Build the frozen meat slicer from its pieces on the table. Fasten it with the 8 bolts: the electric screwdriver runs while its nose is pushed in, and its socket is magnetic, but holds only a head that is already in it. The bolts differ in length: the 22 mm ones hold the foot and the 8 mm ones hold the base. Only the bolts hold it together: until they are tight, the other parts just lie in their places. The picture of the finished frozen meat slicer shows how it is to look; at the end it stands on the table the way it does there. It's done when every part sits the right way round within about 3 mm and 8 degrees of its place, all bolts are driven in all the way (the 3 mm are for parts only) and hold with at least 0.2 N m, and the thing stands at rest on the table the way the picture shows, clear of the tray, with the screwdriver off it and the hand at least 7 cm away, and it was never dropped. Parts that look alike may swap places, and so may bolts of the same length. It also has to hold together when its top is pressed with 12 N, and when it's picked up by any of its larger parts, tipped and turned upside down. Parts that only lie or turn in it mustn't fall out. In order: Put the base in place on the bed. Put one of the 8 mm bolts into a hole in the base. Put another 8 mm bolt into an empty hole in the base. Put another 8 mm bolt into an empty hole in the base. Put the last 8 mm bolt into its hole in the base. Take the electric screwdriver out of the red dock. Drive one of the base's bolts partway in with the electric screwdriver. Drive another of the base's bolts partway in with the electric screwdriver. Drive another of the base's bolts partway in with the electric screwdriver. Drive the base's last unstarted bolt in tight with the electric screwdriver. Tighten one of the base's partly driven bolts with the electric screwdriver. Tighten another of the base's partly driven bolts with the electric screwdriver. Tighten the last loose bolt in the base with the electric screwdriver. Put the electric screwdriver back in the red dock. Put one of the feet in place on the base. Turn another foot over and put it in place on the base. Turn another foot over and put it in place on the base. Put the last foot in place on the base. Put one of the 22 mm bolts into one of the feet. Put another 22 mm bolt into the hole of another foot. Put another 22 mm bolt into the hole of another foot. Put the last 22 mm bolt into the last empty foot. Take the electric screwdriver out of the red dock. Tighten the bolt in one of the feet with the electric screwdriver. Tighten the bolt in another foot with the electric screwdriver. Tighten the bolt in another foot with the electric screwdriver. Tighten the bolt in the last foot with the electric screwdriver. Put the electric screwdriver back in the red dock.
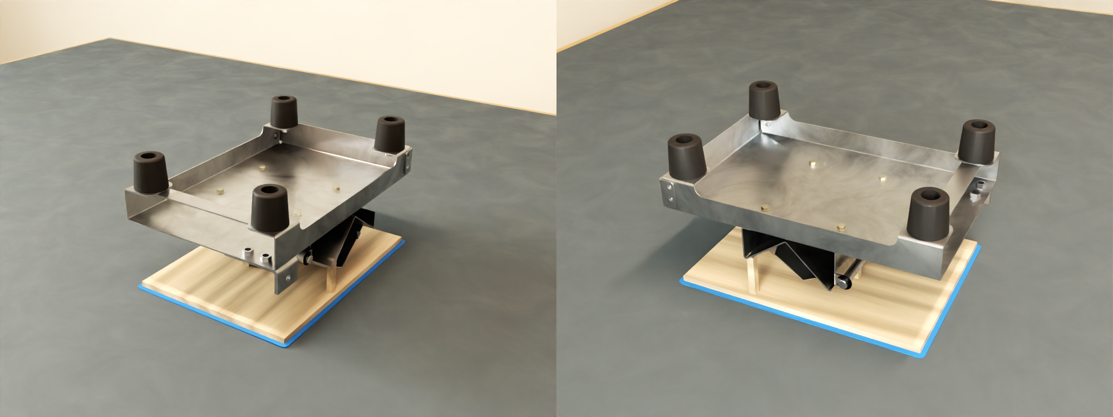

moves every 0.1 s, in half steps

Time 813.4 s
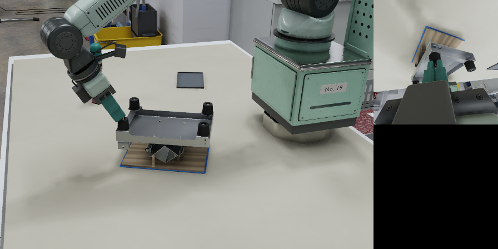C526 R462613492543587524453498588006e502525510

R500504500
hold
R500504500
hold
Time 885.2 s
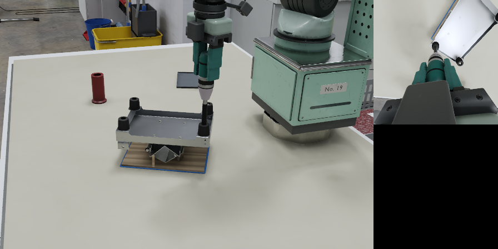C526 R512584486499600500440500580035e551466527

R502462509
R502468519
R502480536
R501490554
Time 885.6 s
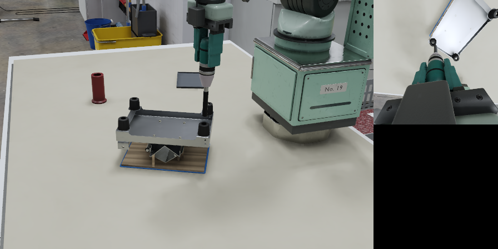C526 R513578491499600500440499580035e556464532

R503496568
R505498574
R508498574
R509500568
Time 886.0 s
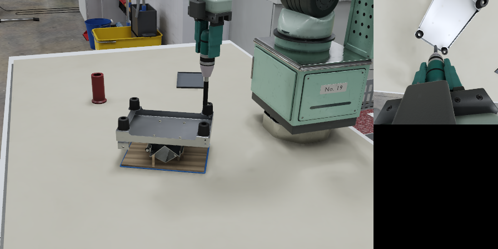C526 R514578506499600500440500580035e561461539

R511502554
R510504543
R506510528
R502516513
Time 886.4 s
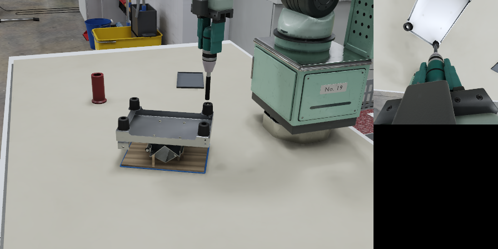C526 R515579515499600500440499580035e563460542

R501512504
hold
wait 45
R502500499
hold
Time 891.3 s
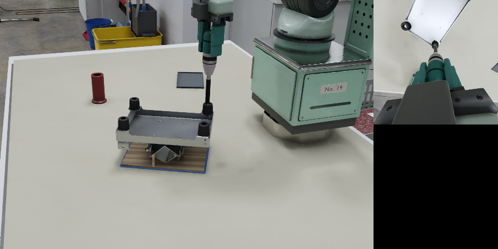C526 R515581515499600500440499580035e562460541

hold
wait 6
R500500500
R500504500
R501508502
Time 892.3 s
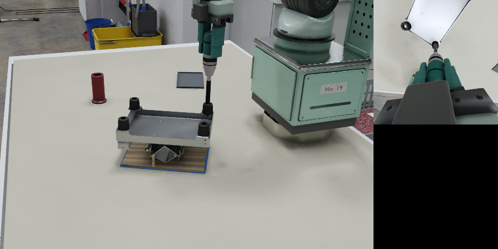C526 R516582515499600500440499580035e562461541

R501508502
R501508502
hold
hold
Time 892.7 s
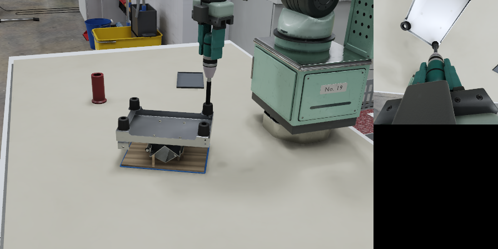C526 R516583516499600500440500580035e561461541

R500504500
R500506500
hold
hold
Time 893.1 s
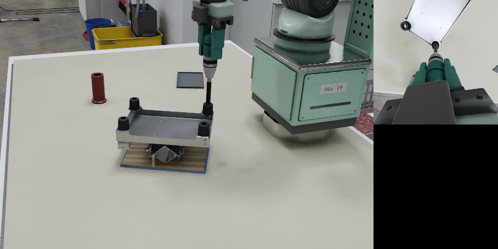C526 R516583515499600500440500580035e561461541

R500506503
hold
hold
R500504500
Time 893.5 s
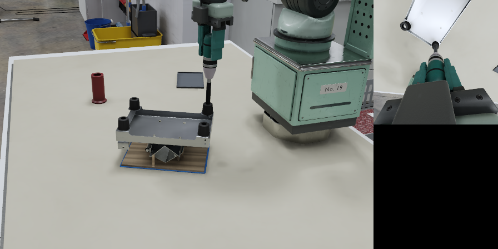C526 R516583516499600500440500580035e560461541

R500506500
hold
hold
R501506502
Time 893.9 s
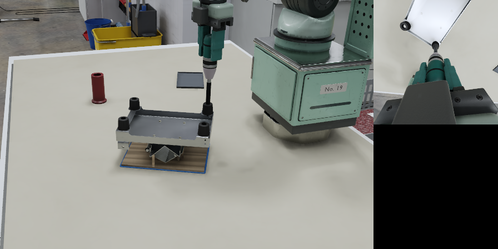C526 R516584515499600500440500580035e560461541

hold
hold
hold
hold
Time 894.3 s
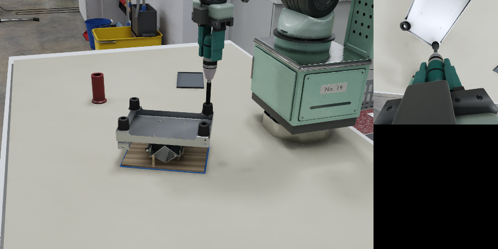C526 R516584516499600500440500580035e560461541

hold
R501506502
hold
hold
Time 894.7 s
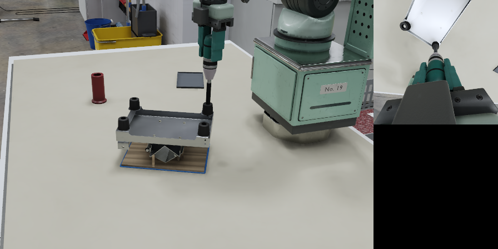C526 R516584516499600500440500580035e560461541

R500506500
hold
hold
hold
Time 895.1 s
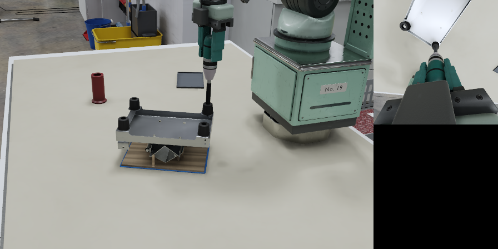C526 R516584515499600500440500580035e560461540

R501506502
hold
hold
hold
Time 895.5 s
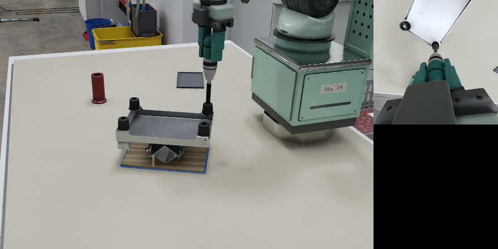C526 R516584516499600500440500580035e560461540

R501506502
hold
hold
hold
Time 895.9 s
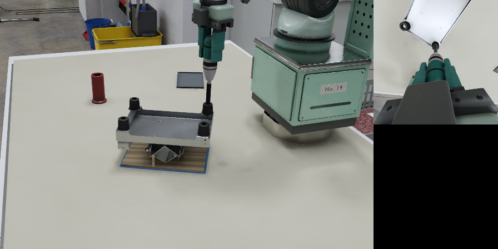C526 R516584516499600500440500580035e560461540

R501506502
hold
hold
R501506502
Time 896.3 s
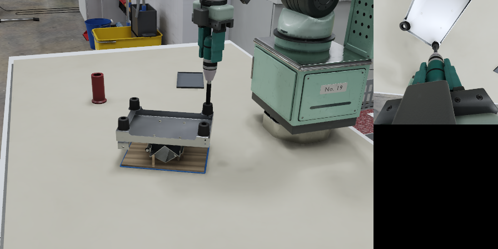C526 R516585516499600500440500580035e559461540

hold
hold
R501506502
hold
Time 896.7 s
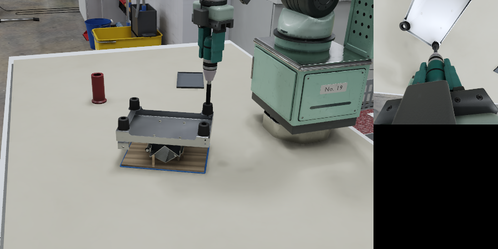C526 R516585516499600500440500580035e559461540

hold
R501506502
hold
hold
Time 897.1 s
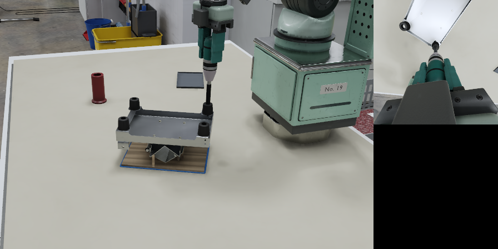C526 R516585516499600500440500580035e559461540

R501506502
hold
R501506502
hold
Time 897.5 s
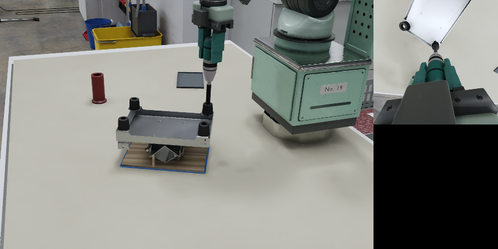C526 R516585516499600500440500580035e559461540

R501506502
hold
R501506502
hold
